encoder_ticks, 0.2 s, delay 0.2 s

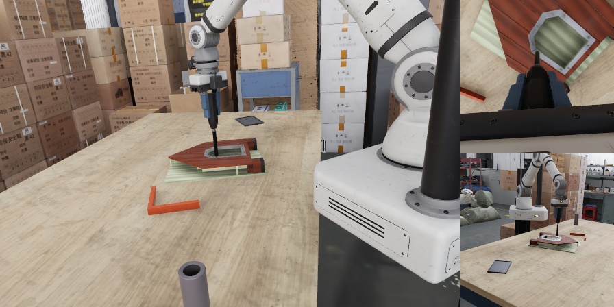R joints -23 36 92 0 52 7, 595 229 191, 0 0 -100, 27 -96 0, 30. Torso joints 503. Base. Camera -352 619 427, 85 -40 -34, -45 -89 -8
1783,2463,3091,2045,2637,2133,30,503,0,0,2048

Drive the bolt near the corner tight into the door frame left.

1783,2468,3093,2044,2628,2133,0,502,0,0,2048
